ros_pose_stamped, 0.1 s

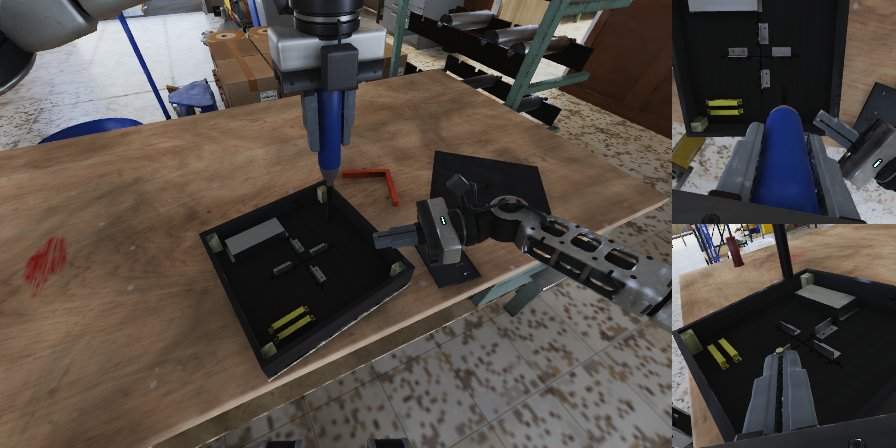R 432 -86 873, 0 97 -25, 100 1 2, 2. L 449 3 1069, 0 0 -100, 34 -94 0, 31. Base. Head -1 48. Camera 119 -1 1267, 67 -1 -75, -1 -100 0
right_pose: {position: {x: 0.4317, y: -0.0857, z: 0.8730}, orientation: {x: -0.553, y: -0.565, z: -0.437, w: 0.429}}
right_gripper: {position: 0.0018}
left_pose: {position: {x: 0.4486, y: 0.0034, z: 1.0686}, orientation: {x: -0.985, y: -0.171, z: -0.001, w: 0.002}}
left_gripper: {position: 0.0314}
base: {forward: 0.0000, left: 0.0000, turn_left: 0.000}
head: {pan: -0.014, tilt: 0.842}

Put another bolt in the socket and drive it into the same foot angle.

right_pose: {position: {x: 0.4234, y: -0.0700, z: 0.8799}, orientation: {x: -0.528, y: -0.529, z: -0.470, w: 0.470}}
right_gripper: {position: 0.0000}
left_pose: {position: {x: 0.4290, y: -0.0324, z: 1.0687}, orientation: {x: -0.985, y: -0.171, z: -0.001, w: 0.000}}
left_gripper: {position: 0.0005}
base: {forward: -0.0001, left: 0.0001, turn_left: 0.000}
